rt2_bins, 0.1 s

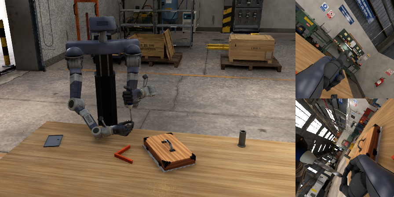R 502 149 118, -49 85 19, 87 49 3, 0, tips 18 39 106, 20 51 108, 7 45 63, -10 43 56, -22 42 51. L 492 69 313, -10 -99 -1, -99 10 -12, 0, tips 64 -96 80, 22 -35 71, 5 -34 72, -11 -32 71, -29 -45 76. Base. Camera 2255 -41 946, -92 15 -35, 17 99 -1

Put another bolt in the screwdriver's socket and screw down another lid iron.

0 128 128 128 128 128 128 255 128 128 128 128 128 128 128 128 128 128 128 128 128 128 128 127 128 128 128 128 128 255 128 128 128 128 128 128 128 128 128 128 128 128 128 128 128 128 128 128
